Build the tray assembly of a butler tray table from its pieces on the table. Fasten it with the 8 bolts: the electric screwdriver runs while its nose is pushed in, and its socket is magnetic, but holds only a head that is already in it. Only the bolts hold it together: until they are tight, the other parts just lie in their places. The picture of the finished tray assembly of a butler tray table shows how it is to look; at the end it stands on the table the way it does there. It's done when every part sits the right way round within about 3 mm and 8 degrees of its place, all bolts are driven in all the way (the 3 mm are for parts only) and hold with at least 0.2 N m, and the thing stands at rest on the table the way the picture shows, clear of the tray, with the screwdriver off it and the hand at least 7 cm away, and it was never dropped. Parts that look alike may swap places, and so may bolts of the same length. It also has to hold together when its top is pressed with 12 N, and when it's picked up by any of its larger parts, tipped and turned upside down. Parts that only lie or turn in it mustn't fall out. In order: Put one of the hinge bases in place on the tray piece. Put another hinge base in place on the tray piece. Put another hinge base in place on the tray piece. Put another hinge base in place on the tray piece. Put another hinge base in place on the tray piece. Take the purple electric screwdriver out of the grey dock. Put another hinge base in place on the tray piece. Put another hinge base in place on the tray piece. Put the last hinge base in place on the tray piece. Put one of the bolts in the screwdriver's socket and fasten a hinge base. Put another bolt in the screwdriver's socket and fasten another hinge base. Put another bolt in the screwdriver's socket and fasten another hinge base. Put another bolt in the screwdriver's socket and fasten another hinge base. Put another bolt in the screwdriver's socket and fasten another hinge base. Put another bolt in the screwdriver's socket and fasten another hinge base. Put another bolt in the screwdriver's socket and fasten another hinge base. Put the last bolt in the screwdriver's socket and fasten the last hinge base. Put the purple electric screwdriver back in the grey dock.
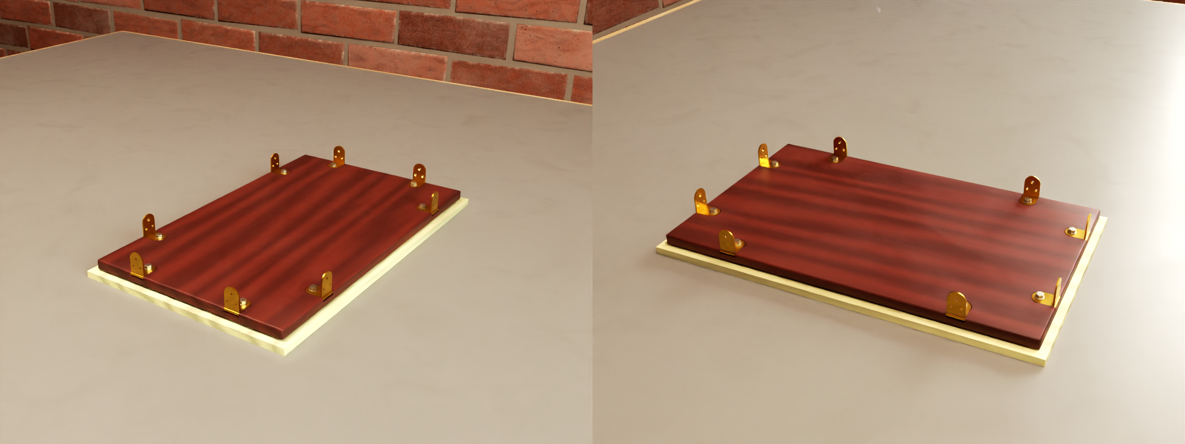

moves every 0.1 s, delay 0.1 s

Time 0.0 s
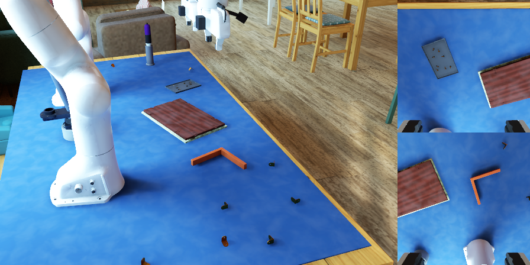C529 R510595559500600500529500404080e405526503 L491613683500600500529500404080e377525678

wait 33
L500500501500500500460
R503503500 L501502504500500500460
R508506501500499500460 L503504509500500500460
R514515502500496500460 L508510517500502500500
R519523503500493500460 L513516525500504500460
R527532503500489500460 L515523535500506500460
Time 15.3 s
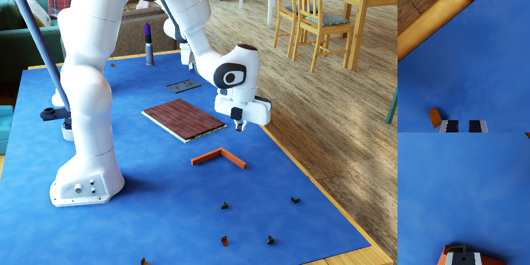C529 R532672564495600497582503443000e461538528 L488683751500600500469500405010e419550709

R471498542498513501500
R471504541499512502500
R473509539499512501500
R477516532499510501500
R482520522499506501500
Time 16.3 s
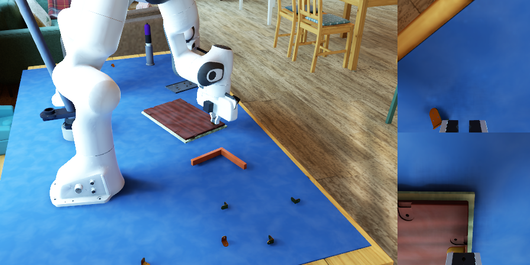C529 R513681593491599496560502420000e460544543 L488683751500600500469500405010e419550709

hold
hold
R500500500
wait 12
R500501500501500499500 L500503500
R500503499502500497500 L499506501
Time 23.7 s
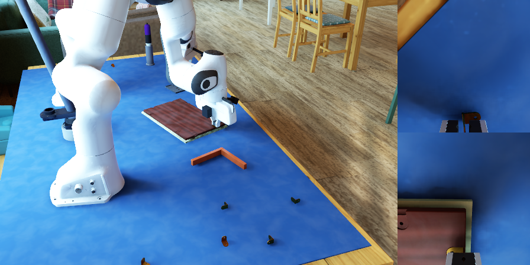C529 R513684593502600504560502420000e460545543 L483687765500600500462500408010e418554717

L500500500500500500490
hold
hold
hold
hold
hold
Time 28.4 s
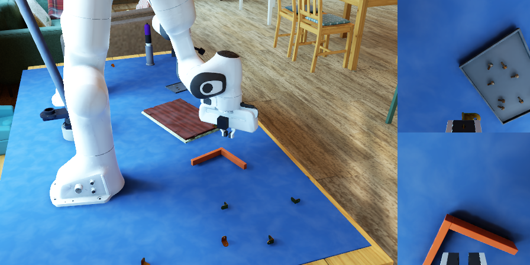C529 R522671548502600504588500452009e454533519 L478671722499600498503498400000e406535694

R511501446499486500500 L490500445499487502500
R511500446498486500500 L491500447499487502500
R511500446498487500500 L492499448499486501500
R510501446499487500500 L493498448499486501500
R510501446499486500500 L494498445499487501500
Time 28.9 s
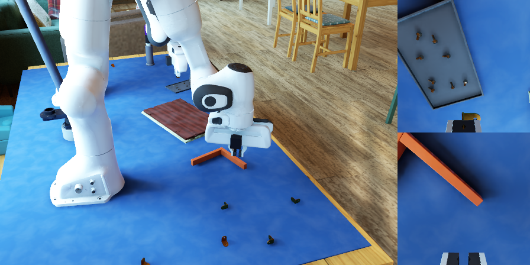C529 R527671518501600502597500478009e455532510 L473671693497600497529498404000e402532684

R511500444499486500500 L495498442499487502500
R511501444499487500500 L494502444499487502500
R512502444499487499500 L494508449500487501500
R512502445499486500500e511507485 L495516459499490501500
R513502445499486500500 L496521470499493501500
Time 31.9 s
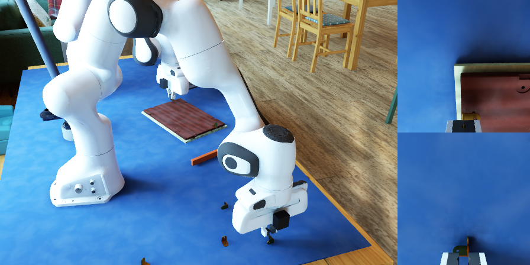C529 R541683444500600500590500543009e472548481 L468682654496600495559498419000e410537672

hold
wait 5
R501500501 L500501500
R501499504 L499503500500500499500
R501501505 L499504500501500499500
R501504502 L499504499
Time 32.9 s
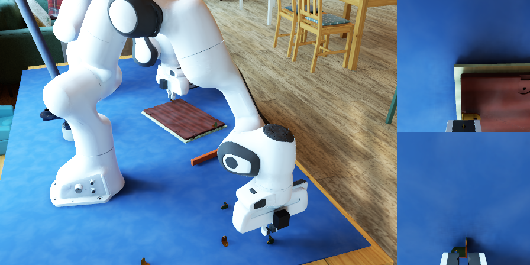C529 R542683445500600500590500543009e472548481 L467683654496600495559498419000e411537671

R501508499
R501508499 L500501501500500499500
R501507499 L501501502501500498500
R501505498 L501501502502500498500
R501502496 L500501501503500497500
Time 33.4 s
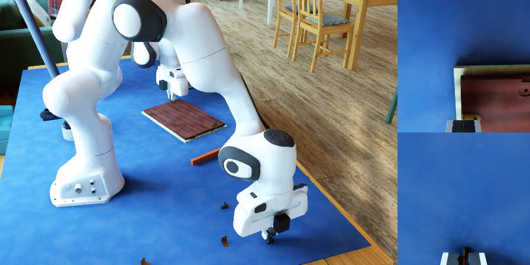C529 R542687445500600500590500543009e474550480 L468684654498600497559498419000e411538670

R502501496 L500502500504500496500
R502501496 L499502500503500495500
R501501496 L499502499502500497500
R502501495 L499502499501500499500
R503500495
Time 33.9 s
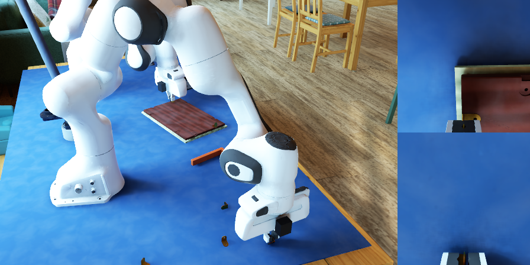C529 R543687443500600500590500543009e474552479 L467684654505600502559499419000e411538666

R503500496
R503500495
R502501496
R502500496
hold
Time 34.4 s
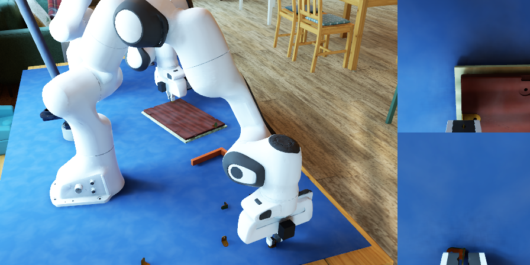C529 R544687440500600500590500543009e475553478 L467684654505600502559499419000e411538666

hold
R500501500
R500500500500500500491
R500500500
hold
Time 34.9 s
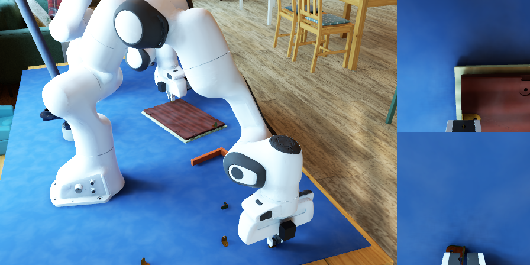C529 R545687440500600500590500543001e475553478 L467684654505600502559499419000e411538666

hold
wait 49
L500501500500500500514
L500501500500500500509
hold
hold
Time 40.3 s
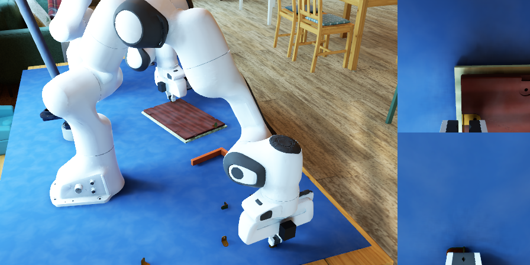C529 R545687440500600500590500543000e475553478 L467684654505600502559499419014e411538666

hold
R500497500 L500497500
R500492500 L499492500
R499484503500501500500 L499483502500499500500
R498475509500503500500 L500473506500497500500
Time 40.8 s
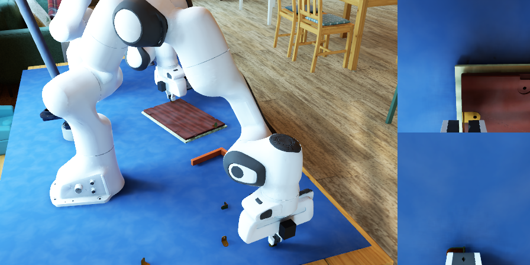C529 R545686440500600500590500543000e474552478 L467683654505600502559499419009e409537666

R493472521500507500500 L499465514500492500500
R486475535499511501500 L496462522499487500500
R481483546499513501500 L493462530499483500500
R481489552499514501500 L491463535499482501500
R481495554499514502500 L491466539499482501500
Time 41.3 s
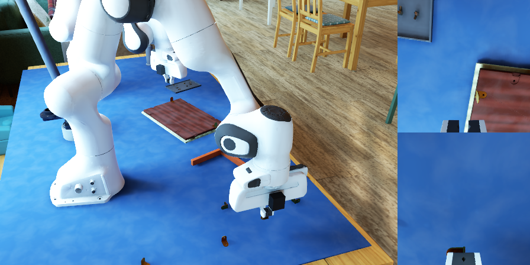C529 R539674454500600499596500529000e466541488 L465665663505600502572497431009e391528675

R482498554499514502500 L492468543499482501500
R481500553499514501500 L491470545499481501500
R482501552499514501500 L490470546499481500500
R483500551500514501500 L489470545500482501500
R483499551500514501500 L489470545500482501500
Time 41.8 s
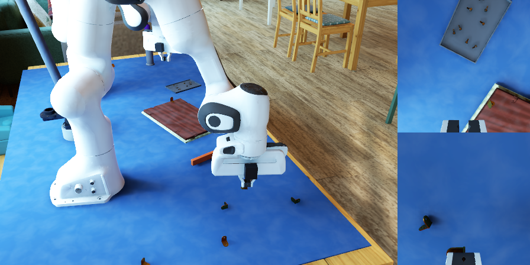C529 R530672483498600497600502502000e459534500 L461648686505600501591496459009e367525685

R481498551499513501500 L489471545500482501500e466504504
R479498549499513501500 L488474545500481500500
R479499548499514501500 L486477546500481500500
R480501549499514501500 L483479545500482501500
R480501550499514501500 L479482545500482501500
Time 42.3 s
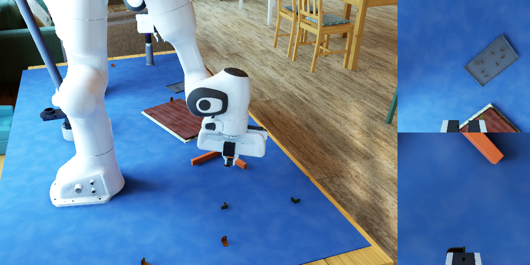C529 R520672510496600496597503474000e452531509 L454634710504600501600496492009e350527687

R480499549499514501500 L477486546500481501500
R481498549499514500500 L474491546499481501500
R480500550499513501500 L471494544500482500500e490503495
R480501550499513501500 L468500543500482500500
R481501550499514500500 L467507540500482501500
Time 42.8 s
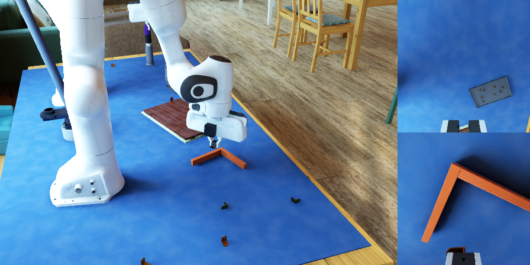C529 R509672536494600495586503449000e447529516 L441627734503600501597497526009e342528683

R481501551499514500500 L465513538500482501500
R481498552499514501500 L462516536500481501500
R481500552499513501500 L461520533500481501500
R482505550499513500500 L463523529501482501500
R485514542499511500500 L464525526501482501500
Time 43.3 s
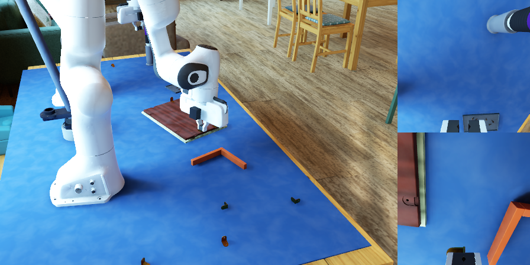C529 R499672564492599494570501428000e446530524 L422634754502600500582499557009e344528681

R490520532500507500500 L464527523500482501500e514497510
R494522518501504500500 L463528523500482500500
R497519507501501500500 L463527525500482500500
R500513500 L463526526500482501500
R501506499 L462527525501482501500
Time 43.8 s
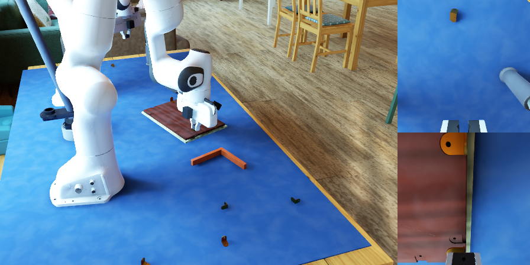C529 R494681579491599493560500420000e454536534 L403648767501600500559499581009e353526687

L462527524501482501500
L465526525500483501500
L470524524500485501500
L473522519501488501500
L479519513501492501500
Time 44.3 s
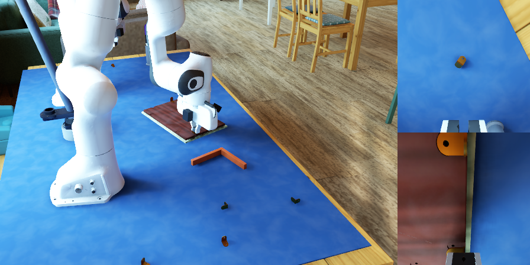C529 R494682578491599494560500420000e455537535 L385661780501600499531501595009e373527701

L487517509
L493513505500499501500
L497507502
L499503500
hold
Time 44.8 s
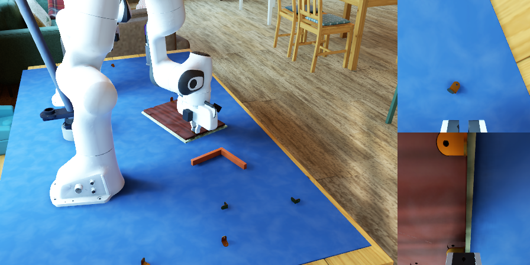C529 R494682578491599494560500420000e455537535 L378669784500600499523501597009e385532709

L499500500
hold
hold
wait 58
R500501500501500499500 L502502500
R501503499502501497500 L504504501
